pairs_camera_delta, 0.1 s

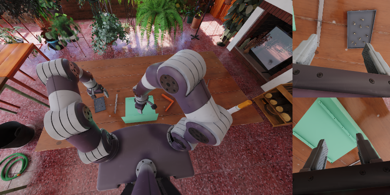R -26 73 679, 0 50 87, -43 79 -45, 60. L -364 -9 783, 0 50 87, -99 10 -6, 94. Base. Camera 1595, 0 -50 -87

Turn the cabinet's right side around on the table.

R: position x=-12 y=+18 z=-13 rotation rx=+0.0 ry=-9.2 rz=-16.1 | L: position x=+0 y=+0 z=+0 | base forward=+0 left=+0 turn_left=+0.0
